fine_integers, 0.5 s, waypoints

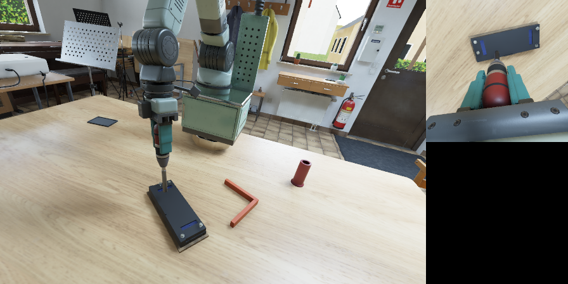R 441 6 195, 9 12 -99, 55 82 15, 35. Camera 804 250 458, -84 -25 -49, -35 93 12
44077,623,19523,8951,29511,2191,3454

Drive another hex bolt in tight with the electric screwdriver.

41629,-1948,19207,9084,29973,140,2456
